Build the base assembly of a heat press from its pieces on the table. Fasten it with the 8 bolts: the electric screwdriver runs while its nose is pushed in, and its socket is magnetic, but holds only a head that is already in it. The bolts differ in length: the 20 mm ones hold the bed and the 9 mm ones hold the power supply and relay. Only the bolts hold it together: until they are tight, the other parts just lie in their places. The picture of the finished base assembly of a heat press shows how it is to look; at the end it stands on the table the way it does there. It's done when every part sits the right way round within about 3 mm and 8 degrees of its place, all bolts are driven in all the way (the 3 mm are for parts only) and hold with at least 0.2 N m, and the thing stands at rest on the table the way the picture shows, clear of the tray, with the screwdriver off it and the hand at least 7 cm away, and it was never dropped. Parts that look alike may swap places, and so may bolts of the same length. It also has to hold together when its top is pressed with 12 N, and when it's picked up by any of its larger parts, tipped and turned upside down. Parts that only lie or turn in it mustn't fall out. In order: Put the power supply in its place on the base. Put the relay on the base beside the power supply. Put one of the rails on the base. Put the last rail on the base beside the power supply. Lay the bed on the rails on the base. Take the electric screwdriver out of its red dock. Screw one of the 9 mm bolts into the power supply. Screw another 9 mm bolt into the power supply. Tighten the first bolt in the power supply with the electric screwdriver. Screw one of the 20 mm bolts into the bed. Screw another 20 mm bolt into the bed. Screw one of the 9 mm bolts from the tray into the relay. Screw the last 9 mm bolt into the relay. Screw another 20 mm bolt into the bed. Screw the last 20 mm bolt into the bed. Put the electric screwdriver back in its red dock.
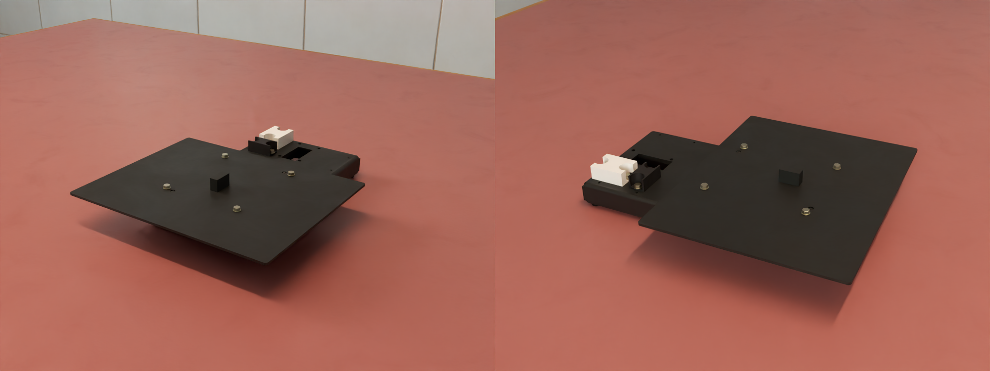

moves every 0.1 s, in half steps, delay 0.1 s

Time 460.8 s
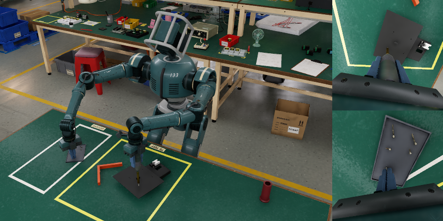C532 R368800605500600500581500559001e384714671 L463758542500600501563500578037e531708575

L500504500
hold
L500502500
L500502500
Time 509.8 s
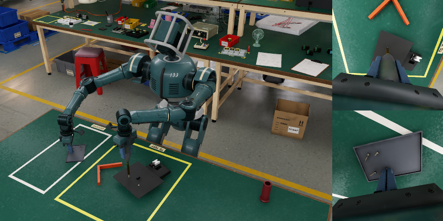C532 R361800617500600500511500401001e381731689 L450756556500600501563500578037e522708579

L502502501
L502502501
L500504500
L500506500
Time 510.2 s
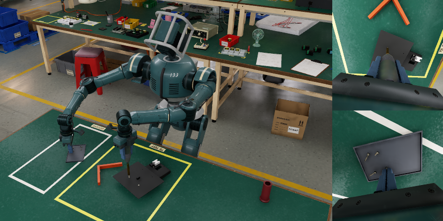C532 R361800617500600500511500401001e381731689 L450758556500600501563500578037e522708579

L500506500
L500506500
L500504500
L500504500
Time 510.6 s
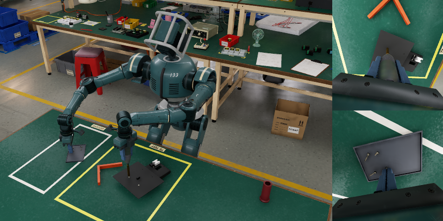C532 R361800617500600500511500401001e381731689 L450759556500600501563500578037e522709579

L500502500
L500502500
L500502500
L500504500
